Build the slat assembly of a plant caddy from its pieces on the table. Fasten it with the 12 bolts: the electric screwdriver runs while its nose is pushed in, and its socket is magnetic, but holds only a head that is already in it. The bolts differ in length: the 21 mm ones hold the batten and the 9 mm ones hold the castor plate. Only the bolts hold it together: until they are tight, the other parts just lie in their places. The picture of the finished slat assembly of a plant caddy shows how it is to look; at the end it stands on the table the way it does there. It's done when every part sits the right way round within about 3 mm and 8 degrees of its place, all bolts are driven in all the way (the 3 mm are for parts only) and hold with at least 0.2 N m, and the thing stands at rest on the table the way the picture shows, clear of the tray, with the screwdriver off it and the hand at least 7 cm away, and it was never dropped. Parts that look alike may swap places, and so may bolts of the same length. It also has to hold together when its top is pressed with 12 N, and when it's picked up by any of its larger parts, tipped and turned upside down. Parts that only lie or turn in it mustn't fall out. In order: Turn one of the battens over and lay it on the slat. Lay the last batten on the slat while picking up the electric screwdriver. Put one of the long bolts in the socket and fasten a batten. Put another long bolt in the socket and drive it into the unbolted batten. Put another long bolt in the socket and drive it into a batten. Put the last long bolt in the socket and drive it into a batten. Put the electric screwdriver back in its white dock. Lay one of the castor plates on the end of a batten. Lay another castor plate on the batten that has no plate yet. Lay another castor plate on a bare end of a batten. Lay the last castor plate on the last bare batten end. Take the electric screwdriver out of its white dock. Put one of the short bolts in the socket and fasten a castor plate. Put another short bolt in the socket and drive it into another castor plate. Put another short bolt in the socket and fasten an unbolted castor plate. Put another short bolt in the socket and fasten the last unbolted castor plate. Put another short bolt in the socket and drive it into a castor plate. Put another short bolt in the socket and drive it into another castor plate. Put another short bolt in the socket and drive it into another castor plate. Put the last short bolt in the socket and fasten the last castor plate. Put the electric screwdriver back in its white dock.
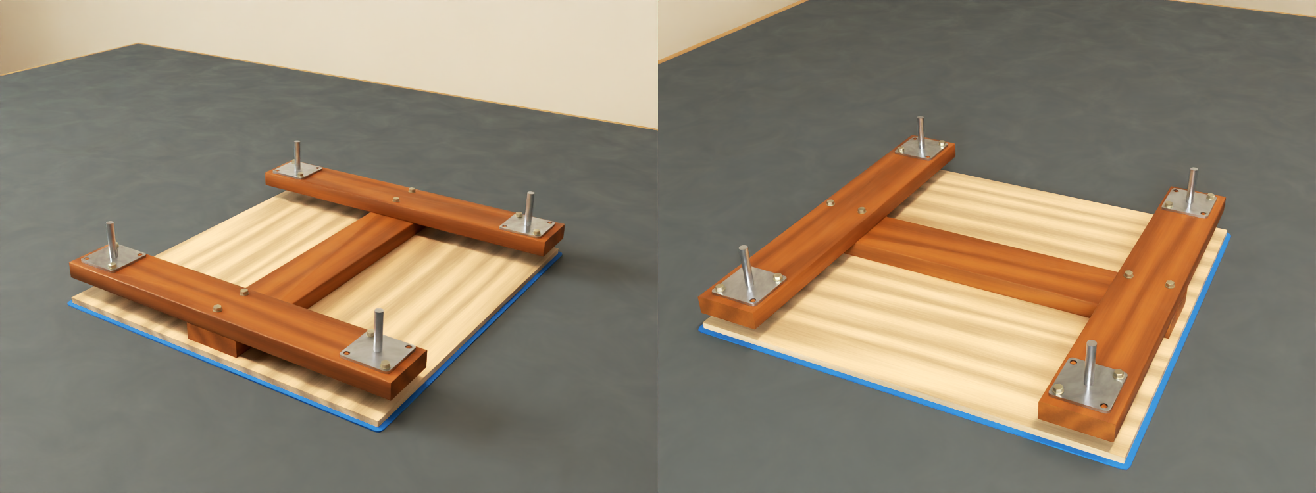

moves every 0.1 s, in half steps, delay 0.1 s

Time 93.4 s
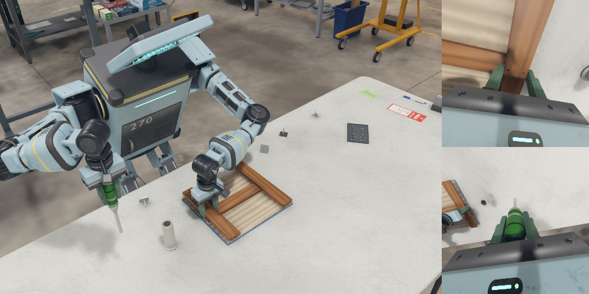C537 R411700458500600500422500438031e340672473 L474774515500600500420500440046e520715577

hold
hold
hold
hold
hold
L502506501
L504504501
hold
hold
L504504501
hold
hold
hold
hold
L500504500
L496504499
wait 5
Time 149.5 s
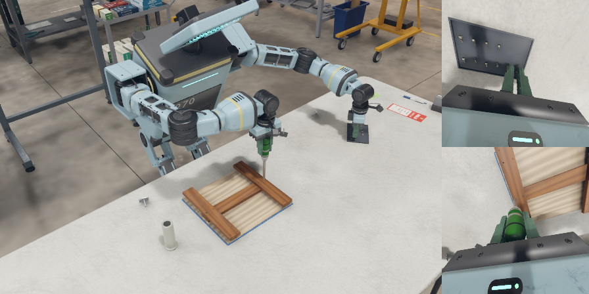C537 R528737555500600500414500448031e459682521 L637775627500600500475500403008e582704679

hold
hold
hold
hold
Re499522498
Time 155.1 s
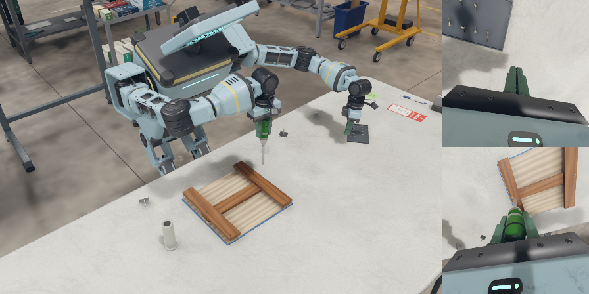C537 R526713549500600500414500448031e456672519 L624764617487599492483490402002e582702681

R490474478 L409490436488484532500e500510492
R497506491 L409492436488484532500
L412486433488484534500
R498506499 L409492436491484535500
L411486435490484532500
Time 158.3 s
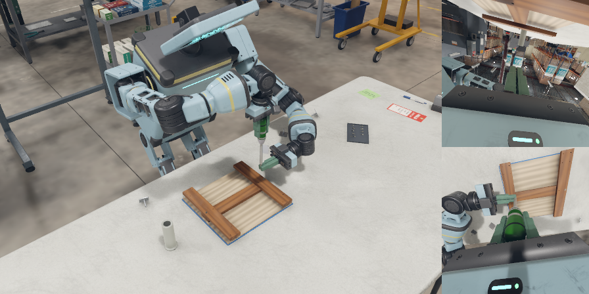C537 R524708544500600500425500434031e452667517 L523747543415509449552499414002e565738649

R500504500500466500500
R500502500500466500500
R500502500500468500500 L500500500
R499502502500480500500
hold
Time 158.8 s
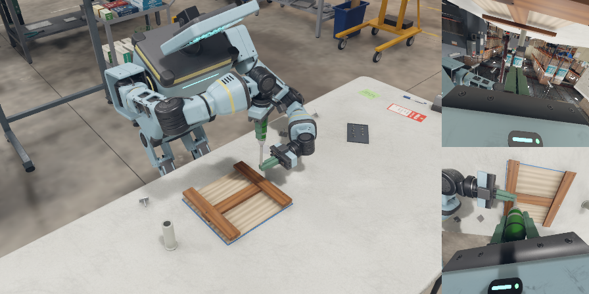C537 R524709544500600501451501413031e452669517 L523747543415509449552499414002e565738649

hold
R500500500
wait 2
R498502499
R498500499500522500500
R498500499500554500500
R500500500500574500500
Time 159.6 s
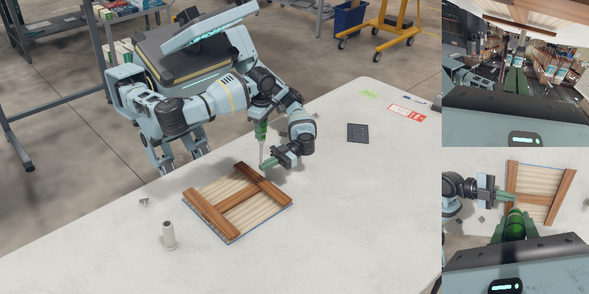C537 R523709544500600500441501419031e452669517 L523747543415509449552499414002e565738649

R500502500500578500500
R500500500500578500500
R500500500500580500500
R500500500500580500500
R500500500500580500500
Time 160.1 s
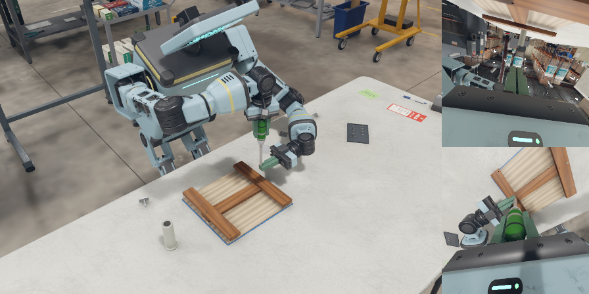C537 R523709544500600500402500481031e452667517 L523747543415509449552499414002e565738649

R500500500500580500500
R500500500500564500500
R500500500500532500500
R500500500500500500500
R500500500500474500500
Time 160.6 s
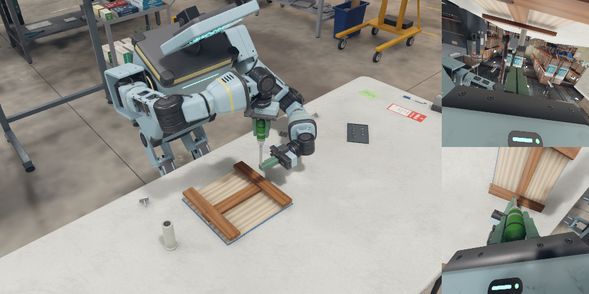C537 R523710544501600500405500532031e452666517 L523747543415509449552499414001e565738649

R500500500500468500500
R500500500500482500500
hold
hold
hold
Re509532499
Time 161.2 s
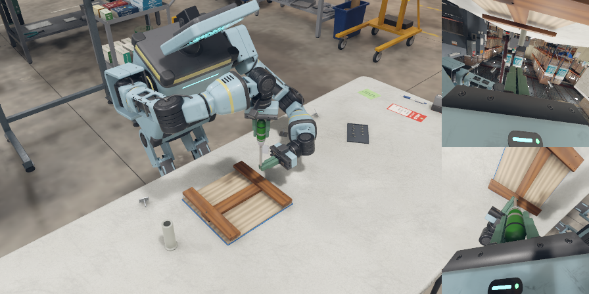C537 R523710544500600501401500516031e452667517 L523747543415509449552499414002e565738649

Le504494499
hold
R500496500498498499500
L498502501500500500515
L500500500500500500506
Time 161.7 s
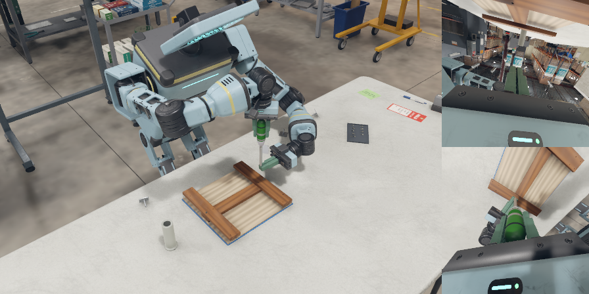C537 R523710544500600500401500515031e453671517 L523747543415509449552499414003e566738649

R499494502
R499484502e498480501
R500472500e496466505 Le500500500
R498468499
R500466500
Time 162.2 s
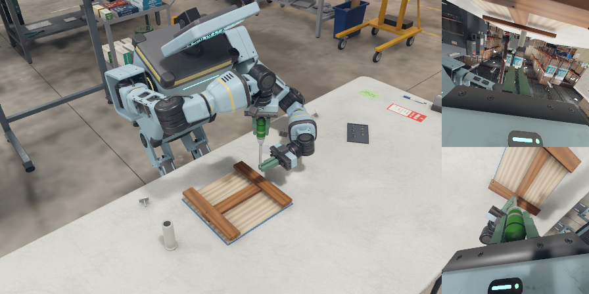C537 R523706544501600500401501515031e452668517 L523746543415509448552499414005e566739649

hold
R502492501
hold
R500498500
hold
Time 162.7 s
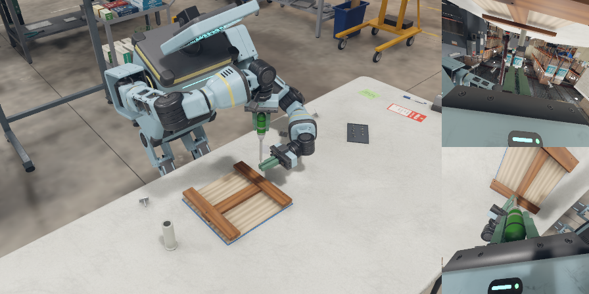C537 R523703544500600500401500515031e452665518 L523747543415509449552499414005e566738649

hold
L502500501500500500504
R491496495500498500500 L514498509
R480492490500492500500 L531498520
R461500478500482500500 L552500535492502491500
R442514465500474500500 L567502546482504478500
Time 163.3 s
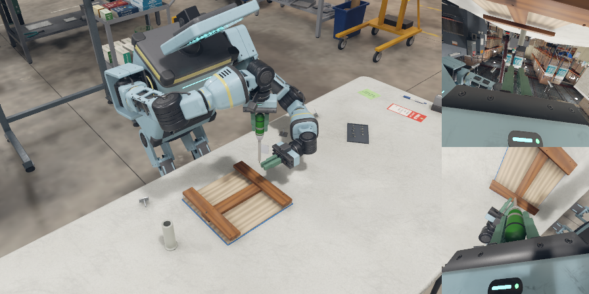C537 R521703543501600500401501512031e451665516 L527747545415509449552499414008e567737651

R430524455502470501500 L574506552465508458500
R426526454501468502500 L573512556452514439500
R424526454499468502500e421518465 L572518558447520434500e524468543
R424524454500468500500 L574518560446526431500
R422524453500466500500 L575516561446532431500
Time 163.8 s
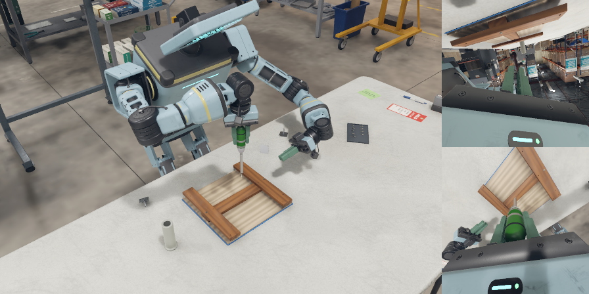C537 R503709531500600500401500484031e432670506 L546749560418529450532451419008e572730662

R424526456499466502500 L576518559449536434500
R426528456499468502500 L576518559451540435500
R429528457499468502500 L575518561453544435500
R447540467500476500500 L575518561457550436500
R470558480502486501500 L575516561458554439500e513468525
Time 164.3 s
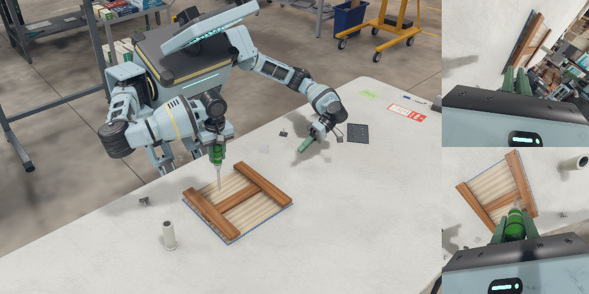C537 R483717518500600500411500454031e409677500 L567754577429556457464419454008e576723672

R486560491 L577514561461558442500
R494550498e490516499 L581516563465560443500
R500528500 L579514562467564444500
R500508500 L579514562471568445500
L577514561474572448500
